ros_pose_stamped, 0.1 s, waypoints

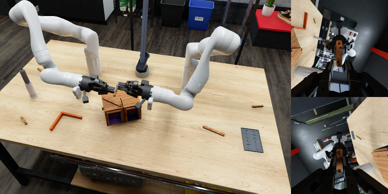R 495 -35 289, 0 100 -9, -31 -9 -95, 13. L 467 14 295, 0 -100 9, 31 8 95, 30. Camera 1250 296 1046, -69 -15 -70, -22 98 1
right_pose: {position: {x: 0.4952, y: -0.0353, z: 0.2890}, orientation: {x: -0.729, y: 0.117, z: 0.103, w: 0.666}}
right_gripper: {position: 0.0129}
left_pose: {position: {x: 0.4670, y: 0.0142, z: 0.2945}, orientation: {x: 0.667, y: 0.106, z: -0.114, w: 0.728}}
left_gripper: {position: 0.0303}

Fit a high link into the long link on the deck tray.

right_pose: {position: {x: 0.4954, y: -0.0353, z: 0.2894}, orientation: {x: -0.733, y: 0.110, z: 0.102, w: 0.664}}
right_gripper: {position: 0.0003}
left_pose: {position: {x: 0.4674, y: 0.0146, z: 0.2949}, orientation: {x: 0.670, y: 0.104, z: -0.112, w: 0.727}}
left_gripper: {position: 0.0304}
